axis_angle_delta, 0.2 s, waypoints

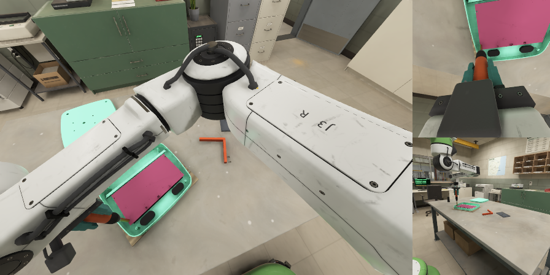R 635 421 954, -1 -1 -100, 50 -87 0, 30. Base. Head -20 56. Camera 509 171 1370, 52 -19 -83, -34 -94 0

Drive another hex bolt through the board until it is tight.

position: 0.4 0.2 2.0; rotation: 0.89 0.45 -0.05 0.7; gripper: 0.0
base: 0.0 0.0 0.0
